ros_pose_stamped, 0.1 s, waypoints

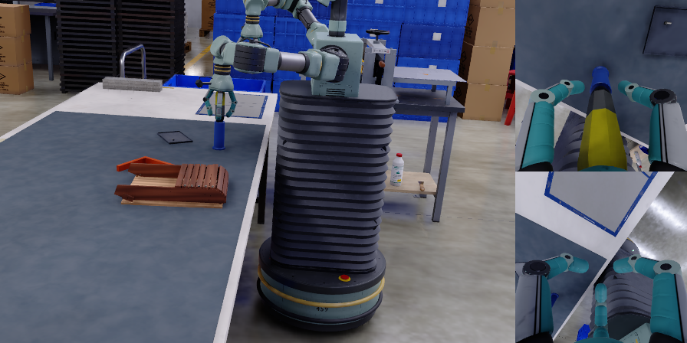R 370 -290 269, 1 0 -100, -100 1 -1, 40, tips 0 -28 132, 24 14 133, -24 14 132. L 439 204 132, 4 2 -100, 90 -43 3, 57, tips 0 37 146, 31 -18 146, -32 -18 146. Base. Camera 177 2300 652, 5 -94 -33, -100 -7 5
right_pose: {position: {x: 0.3696, y: -0.2900, z: 0.2691}, orientation: {x: -0.702, y: 0.712, z: -0.002, w: 0.004}}
right_gripper: {position: 0.0398}
right_thumb: {thumb_x: 0.0000, thumb_y: -0.0281, thumb_z: 0.1324}
right_index: {index_x: 0.0238, index_y: 0.0139, index_z: 0.1327}
right_middle: {middle_x: -0.0244, middle_y: 0.0138, middle_z: 0.1323}
left_pose: {position: {x: 0.4389, y: 0.2042, z: 0.1317}, orientation: {x: 0.844, y: 0.536, z: 0.022, w: 0.004}}
left_gripper: {position: 0.0573}
left_thumb: {thumb_x: 0.0000, thumb_y: 0.0369, thumb_z: 0.1463}
left_index: {index_x: 0.0314, index_y: -0.0183, index_z: 0.1463}
left_middle: {middle_x: -0.0318, middle_y: -0.0182, middle_z: 0.1460}
base: {forward: 0.0000, left: 0.0000, turn_left: 0.000}

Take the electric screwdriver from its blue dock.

right_pose: {position: {x: 0.3705, y: -0.2896, z: 0.2690}, orientation: {x: -0.703, y: 0.712, z: 0.003, w: -0.003}}
right_gripper: {position: 0.0396}
right_thumb: {thumb_x: 0.0000, thumb_y: -0.0282, thumb_z: 0.1325}
right_index: {index_x: 0.0235, index_y: 0.0138, index_z: 0.1324}
right_middle: {middle_x: -0.0238, middle_y: 0.0134, middle_z: 0.1321}
left_pose: {position: {x: 0.4370, y: 0.2021, z: 0.1397}, orientation: {x: 0.844, y: 0.536, z: 0.003, w: -0.004}}
left_gripper: {position: 0.0578}
left_thumb: {thumb_x: 0.0000, thumb_y: 0.0371, thumb_z: 0.1463}
left_index: {index_x: 0.0317, index_y: -0.0186, index_z: 0.1463}
left_middle: {middle_x: -0.0321, middle_y: -0.0182, middle_z: 0.1460}
base: {forward: -0.0001, left: -0.0008, turn_left: 0.000}
